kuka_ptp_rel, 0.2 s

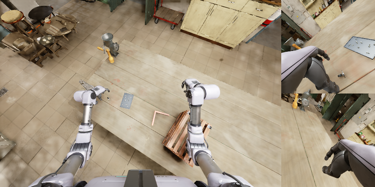R joints 8 14 118 14 -88 0, 495 -322 239, 1 -5 -100, 99 11 0, 9, tips 15 30 124, 22 63 125, 5 44 74, -11 40 66, -27 38 60. L joints 6 17 96 35 -69 -31, 502 314 100, 0 1 -100, -86 51 0, 56, tips 15 3 124, 25 -92 126, 5 -44 74, -11 -40 66, -27 -38 59. Torso joints 702. Base. Head 0 69. Camera 216 0 869, 36 0 -93, 0 -100 0

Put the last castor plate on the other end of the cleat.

L: PTP_REL {A1 1.31, A2 0.51, A3 -1.66, A4 1.71, A5 -0.45, A6 -2.32}
L: GRIP(41.8)
L: SET_thumb({thumb_x 0.6, thumb_y -7.6, thumb_z -0.3})
L: SET_index({index_x -0.7, index_y 7.1, index_z -0.1})
